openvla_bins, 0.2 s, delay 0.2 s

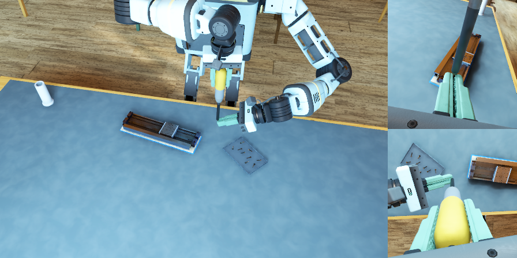R 82 -146 1024, 1 64 76, -100 -1 2, 34. L 96 -25 1164, -91 19 36, 11 -74 67, 2. Base. Camera 1013, -1 -65 -76

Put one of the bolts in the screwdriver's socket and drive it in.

128 128 128 128 124 123 1 128 128 128 128 128 128 1 128 128 128
